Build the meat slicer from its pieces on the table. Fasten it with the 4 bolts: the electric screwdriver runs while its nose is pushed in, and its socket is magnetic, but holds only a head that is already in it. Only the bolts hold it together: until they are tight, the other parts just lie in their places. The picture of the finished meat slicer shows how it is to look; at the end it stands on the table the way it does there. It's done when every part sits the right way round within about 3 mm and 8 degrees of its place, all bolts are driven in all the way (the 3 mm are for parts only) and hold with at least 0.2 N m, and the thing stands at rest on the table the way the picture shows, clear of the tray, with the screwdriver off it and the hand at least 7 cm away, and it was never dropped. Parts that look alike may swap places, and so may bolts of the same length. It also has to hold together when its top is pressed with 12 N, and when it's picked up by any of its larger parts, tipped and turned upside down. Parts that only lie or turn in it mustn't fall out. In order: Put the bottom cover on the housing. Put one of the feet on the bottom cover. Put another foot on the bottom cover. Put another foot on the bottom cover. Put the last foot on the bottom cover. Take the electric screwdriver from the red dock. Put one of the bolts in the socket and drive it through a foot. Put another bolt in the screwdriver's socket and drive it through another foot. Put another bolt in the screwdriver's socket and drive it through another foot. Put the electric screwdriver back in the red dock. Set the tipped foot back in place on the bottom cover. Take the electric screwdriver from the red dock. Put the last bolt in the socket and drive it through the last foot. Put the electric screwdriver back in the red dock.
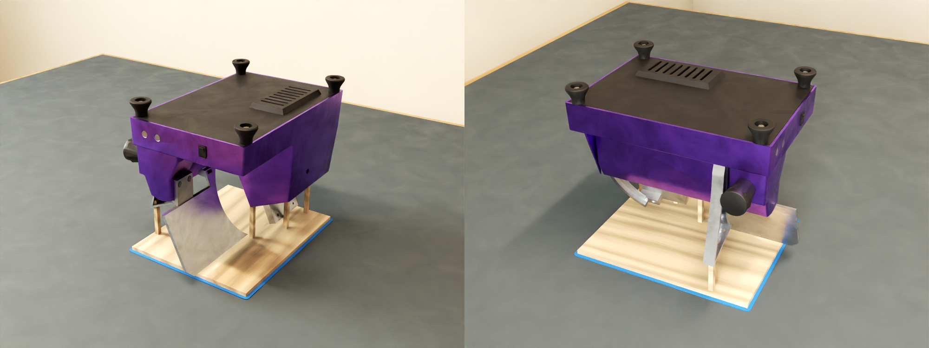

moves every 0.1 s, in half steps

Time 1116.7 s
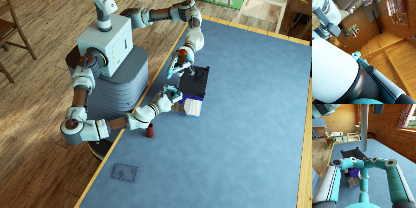C552 R527736451569511571558549436000t500492632i506504632m493504631e417727393 L518688435455498411589501455020t500484643i512488655m482490656e542696558

Lt501471474
Lt501472474i499515498
Lt501474476i499515498m502516496
Lt501475477i500515498
Lt501475476i500515498m503517495
Lt501471474m503516496
Lt501471474m501515497
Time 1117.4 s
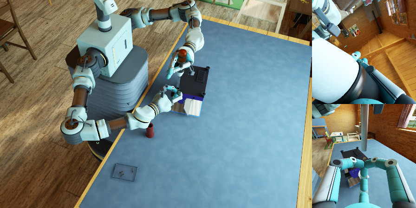C552 R527736451569511571558549436000t500492632i506504632m493504631e417727393 L518688435455498411589501455017t500482642i512488655m488494654e542696558

Lt501473475i500515498
Lt501472474m499514498
Lt501472474
Lt501472474m499515497
Lt501474476m500515497
Lt501475477
Lt501474476
Lt501472474
Lt501472474
Lt501474476m499515498
Lt501475477
Lt501475477m498514498
Lt501473475
Lt501472475m499515497
Lt501473475m500516497
